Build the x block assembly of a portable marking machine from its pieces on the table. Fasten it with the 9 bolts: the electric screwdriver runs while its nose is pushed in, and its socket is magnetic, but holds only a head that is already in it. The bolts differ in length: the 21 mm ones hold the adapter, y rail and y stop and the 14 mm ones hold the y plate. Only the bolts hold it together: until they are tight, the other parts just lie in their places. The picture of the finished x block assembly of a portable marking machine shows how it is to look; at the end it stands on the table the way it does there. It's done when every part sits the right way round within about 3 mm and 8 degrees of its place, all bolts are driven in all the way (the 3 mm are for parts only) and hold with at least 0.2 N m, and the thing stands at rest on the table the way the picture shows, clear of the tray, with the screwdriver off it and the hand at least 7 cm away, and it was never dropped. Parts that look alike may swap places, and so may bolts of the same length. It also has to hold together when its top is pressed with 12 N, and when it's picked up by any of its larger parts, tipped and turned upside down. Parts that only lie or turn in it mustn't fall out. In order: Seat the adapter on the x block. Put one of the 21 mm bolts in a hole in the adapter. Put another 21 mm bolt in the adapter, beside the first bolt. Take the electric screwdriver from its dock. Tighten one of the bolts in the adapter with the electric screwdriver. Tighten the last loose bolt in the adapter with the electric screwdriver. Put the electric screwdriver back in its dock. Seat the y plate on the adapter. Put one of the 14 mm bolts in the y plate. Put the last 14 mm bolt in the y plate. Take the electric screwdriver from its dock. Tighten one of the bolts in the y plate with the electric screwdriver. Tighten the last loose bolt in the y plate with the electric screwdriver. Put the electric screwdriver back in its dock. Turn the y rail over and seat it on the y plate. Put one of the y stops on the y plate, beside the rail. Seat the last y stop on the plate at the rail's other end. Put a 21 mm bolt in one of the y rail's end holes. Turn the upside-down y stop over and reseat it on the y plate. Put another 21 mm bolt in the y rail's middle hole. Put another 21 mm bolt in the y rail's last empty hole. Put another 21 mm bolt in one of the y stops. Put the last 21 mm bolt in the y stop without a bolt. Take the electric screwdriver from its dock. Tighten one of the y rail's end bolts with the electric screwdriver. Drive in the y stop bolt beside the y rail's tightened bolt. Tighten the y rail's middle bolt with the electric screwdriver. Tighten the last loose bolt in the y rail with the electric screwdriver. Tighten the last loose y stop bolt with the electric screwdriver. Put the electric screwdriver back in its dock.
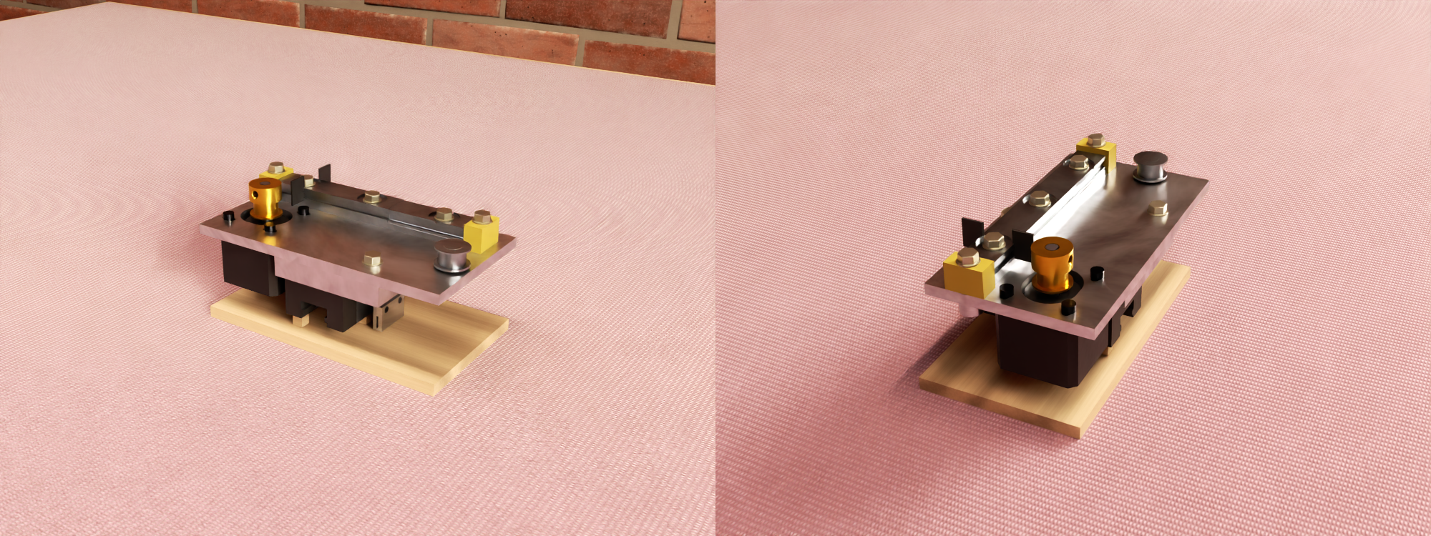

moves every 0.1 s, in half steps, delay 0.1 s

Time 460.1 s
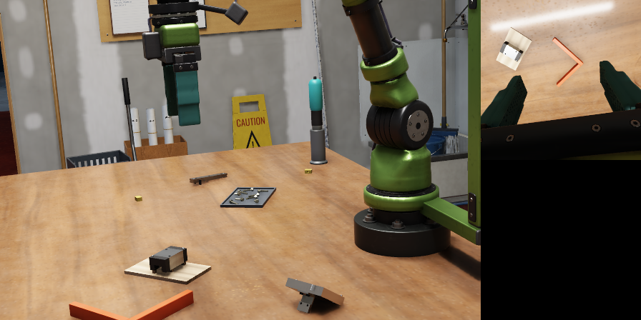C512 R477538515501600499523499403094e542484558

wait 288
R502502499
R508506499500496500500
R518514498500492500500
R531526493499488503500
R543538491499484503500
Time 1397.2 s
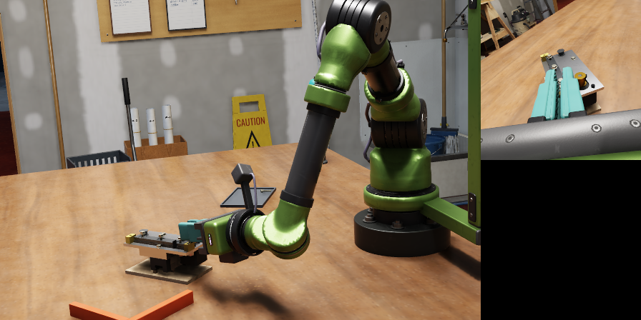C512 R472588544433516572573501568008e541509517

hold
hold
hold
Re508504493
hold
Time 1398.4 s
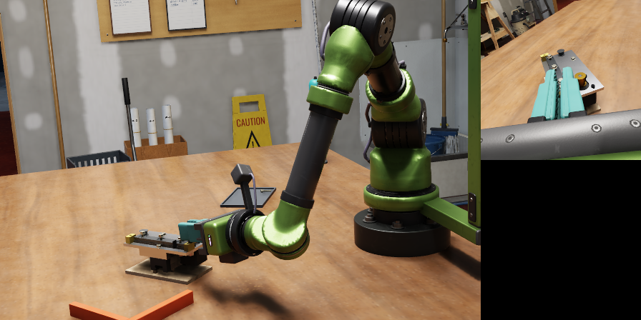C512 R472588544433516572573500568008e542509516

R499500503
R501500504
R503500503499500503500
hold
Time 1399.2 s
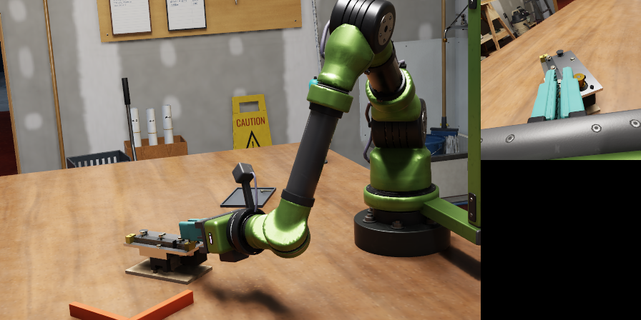C512 R472588544433516572573502568008e542509516

R500502500
R500504500
hold
hold
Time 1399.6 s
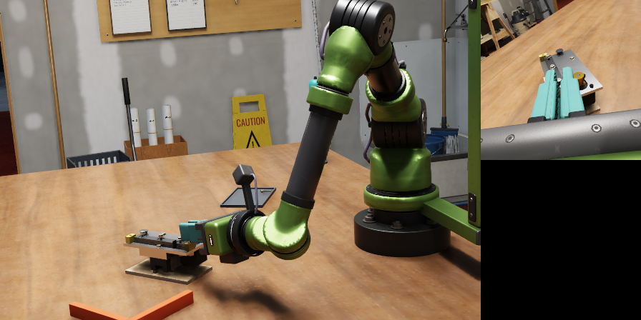C512 R472589544433516572573502568008e542509516

hold
hold
hold
Re514504491
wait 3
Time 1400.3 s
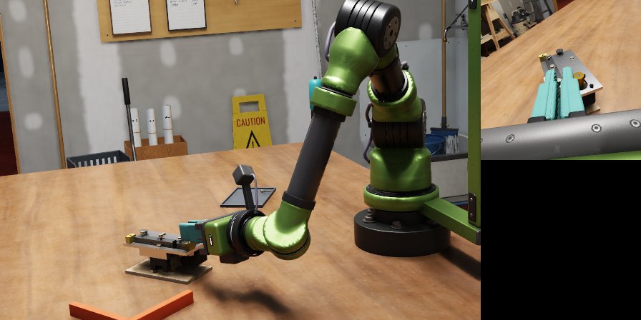C512 R472589544433516572573502568008e543510515

hold
R500498500
R500496500
hold
R499498498
R499502498
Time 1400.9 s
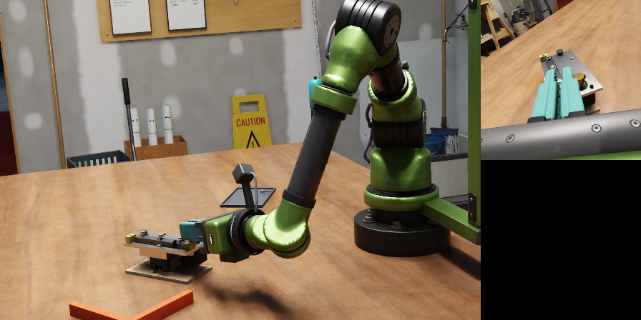C512 R472588544433517572573502568008e544509515

hold
hold
R500502500
R500504500
hold
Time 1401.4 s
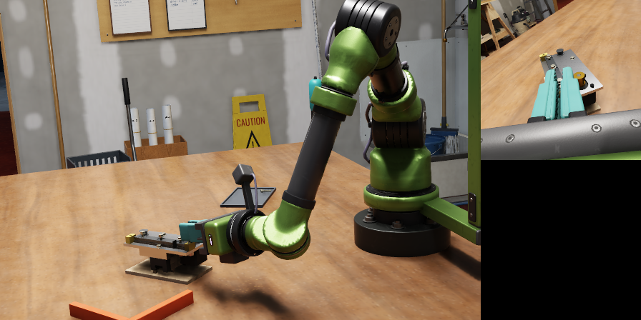C512 R472589544433516572573502568008e543510515

hold
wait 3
Re506504494
hold
hold
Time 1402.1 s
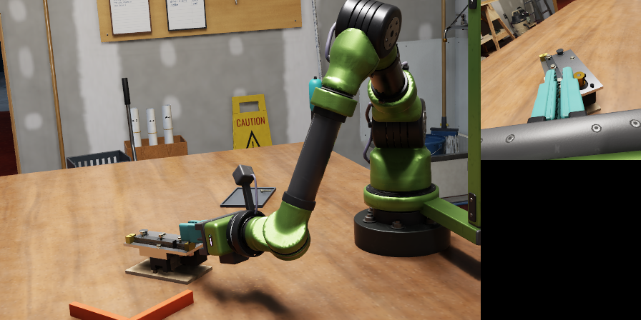C512 R472589544433516572573502568008e544510514

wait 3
R500500500
R500498500
R500496500
R503498501
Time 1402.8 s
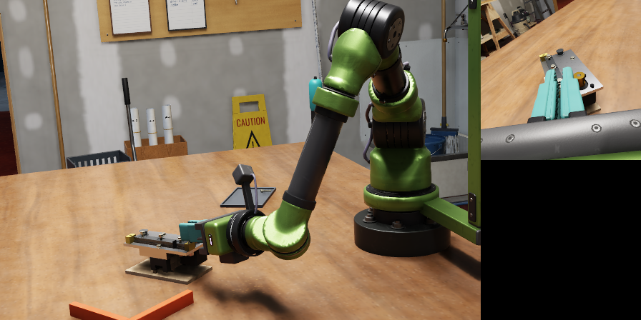C512 R472589544433516572573502568008e544510514

R503502501499500503500
R500504500
R500504500
hold
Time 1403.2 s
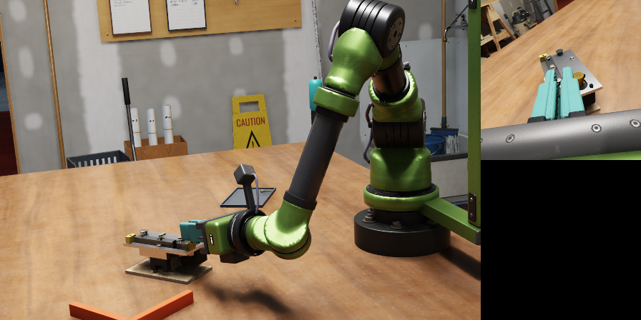C512 R472589544433516572573503568008e545510514

hold
R500504500
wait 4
Re505504496
hold
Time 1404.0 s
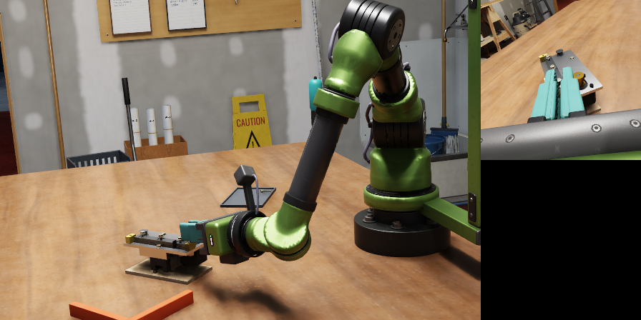C512 R472589544433516572573503568008e545511514

hold
R500504500499500498500
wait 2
R500500500
R500496500
R500496500499500498500
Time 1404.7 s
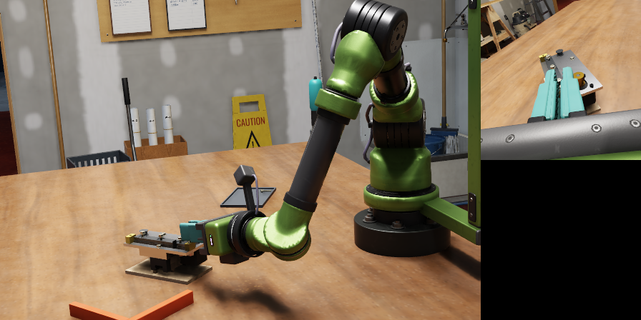C512 R472589544433516572573503568008e545511514

R497500499501500497500
hold
R500502500
R500502500
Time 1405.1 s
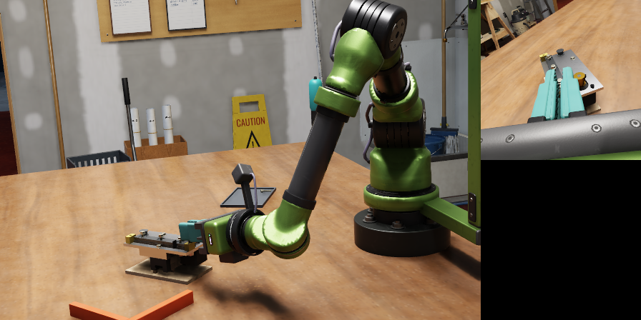C512 R472589544433517572573502568008e545510514

hold
R500502500
R500504500
hold
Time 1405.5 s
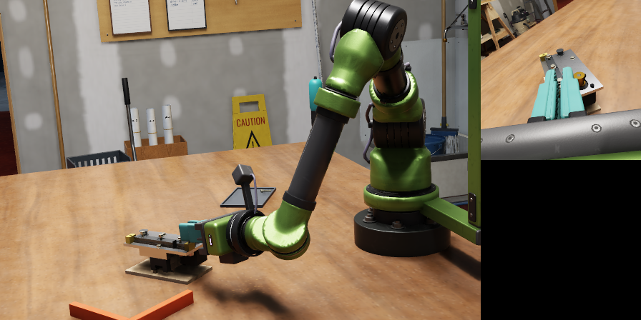C512 R472589544433516572573502568008e545511514

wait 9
R500500500
R500496500
hold
R503500501497500499500
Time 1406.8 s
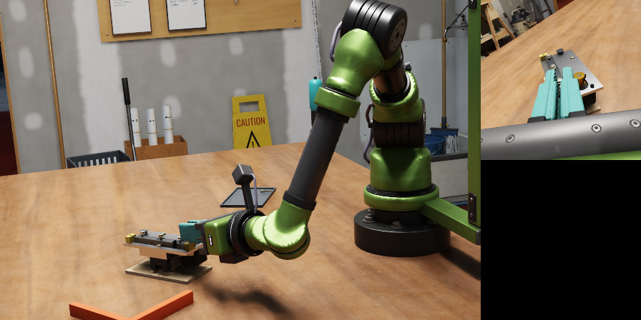C512 R472588544433517572573502568008e545510514

hold
R501502502
R500504500
hold
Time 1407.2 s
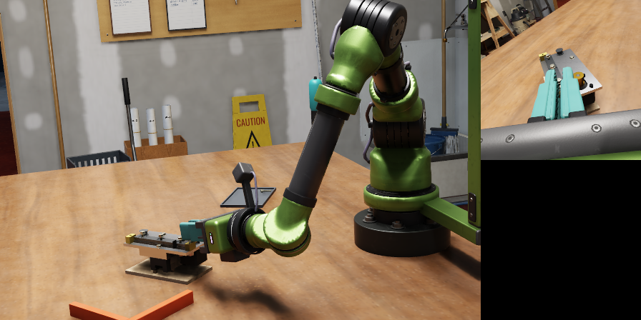C512 R472589544433518572573502568008e545510515

hold
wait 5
Re508506493
hold
hold
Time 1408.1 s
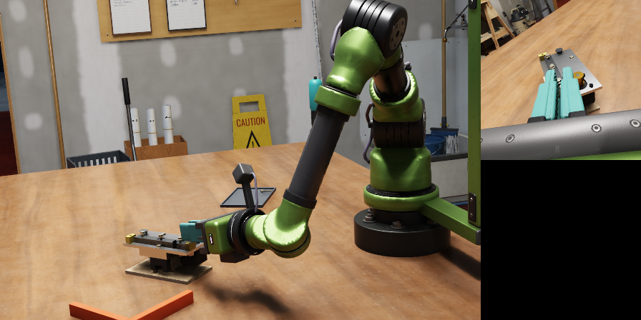C512 R472589544433517572573502568008e546510514

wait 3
R500500500
R500496500
hold
R499498498
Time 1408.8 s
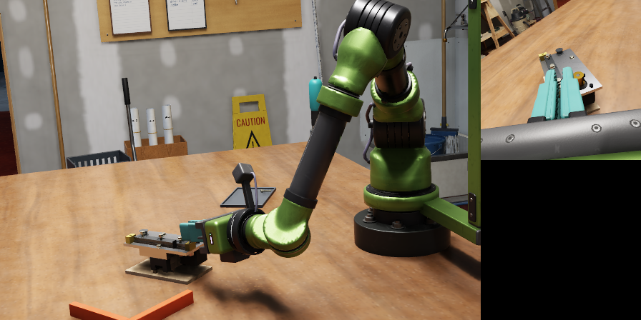C512 R472589544433518572573502568008e547510514

R499502498
hold
R500504500
hold
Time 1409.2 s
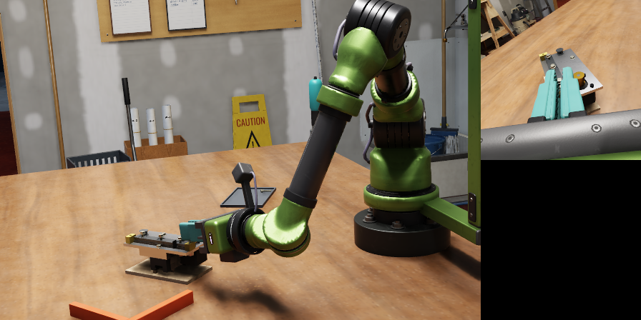C512 R472589544433518572573502568008e547510514

hold
hold
R500502500
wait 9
R500500500
R500496500
R500496500502500499500
R501498502506500500500
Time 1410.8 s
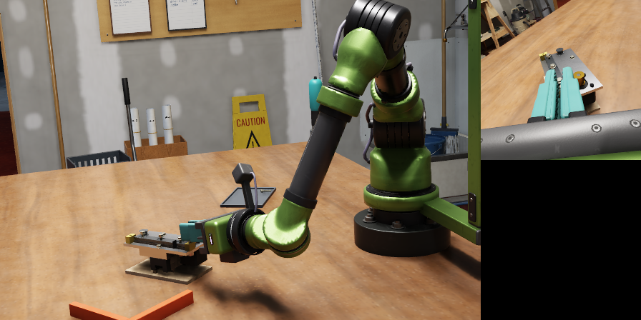C512 R472589544433518572573502568008e547510514

hold
R500502500
hold
R500504500
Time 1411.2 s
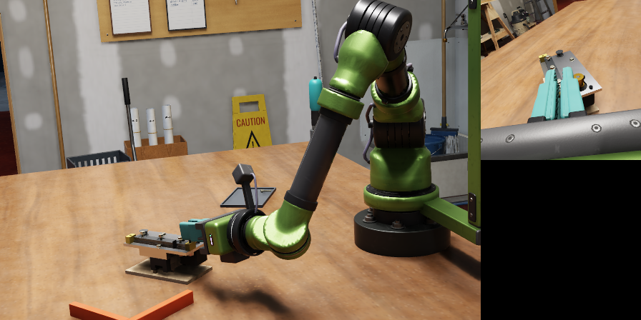C512 R472588544433516572573500568008e547511513

hold
hold
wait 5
Re507504495
hold
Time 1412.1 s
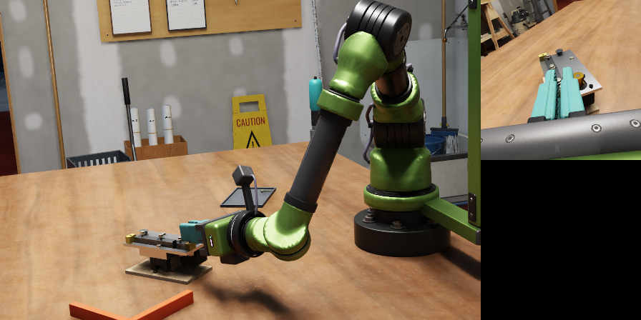C512 R472589544433516572573500568008e546511513

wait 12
R500500500500500500515
R500500500500500500508
hold
hold
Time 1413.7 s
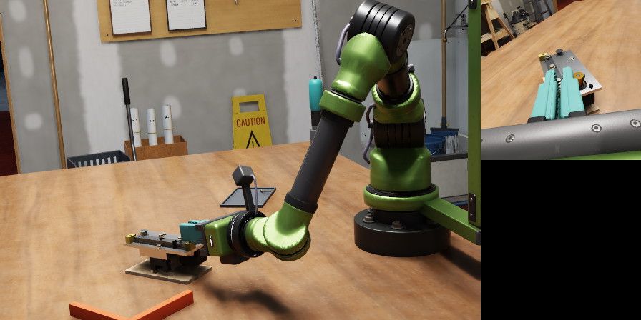C512 R472589544433516572573500568008e547512512

hold
hold
hold
hold
